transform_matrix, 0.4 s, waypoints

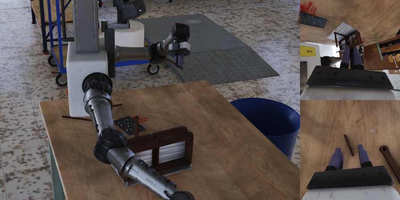R 351 -951 62, 29 -68 -67, -92 -39 0, 42. L 434 40 285, -12 -65 -76, 81 -50 30, 7. Base. Camera 35 -2001 1174, 11 88 -46, 99 -12 2
right matrix: 0.262 -0.921 0.288 0.351 -0.622 -0.390 -0.680 -0.951 0.738 -0.001 -0.675 0.062; gripper: 0.042
left matrix: 0.575 0.810 -0.115 0.434 0.577 -0.501 -0.645 0.040 -0.580 0.304 -0.755 0.285; gripper: 0.007
base: 0.000 0.000 0.000

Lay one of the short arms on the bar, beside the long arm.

right matrix: 0.258 -0.921 0.292 0.356 -0.617 -0.389 -0.684 -0.963 0.743 -0.004 -0.669 0.034; gripper: 0.049
left matrix: 0.575 0.810 -0.115 0.434 0.577 -0.501 -0.645 0.041 -0.580 0.304 -0.755 0.285; gripper: 0.000
